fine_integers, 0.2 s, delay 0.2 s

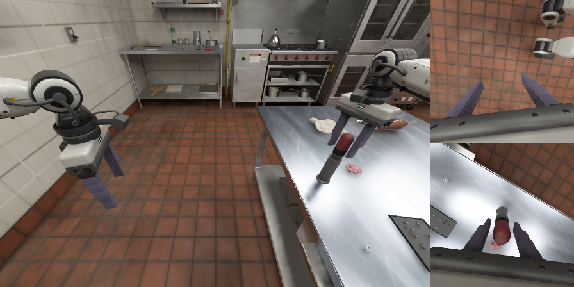R 583 -420 158, 0 0 -100, 94 34 0, 56. L 437 270 143, 0 -1 -100, -96 -26 0, 96. Base. Head 0 37. Camera 157 0 502, 79 0 -61, 0 -100 0
58324,-42018,15817,-17997,-25748,15,5619,43654,26997,14276,24912,-19019,93,9598,0,0,0,0,6524

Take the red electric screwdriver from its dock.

58329,-42115,14085,-17985,-25755,3,5619,43670,26976,14274,24913,-19020,91,9598,-1,-8,0,0,6524
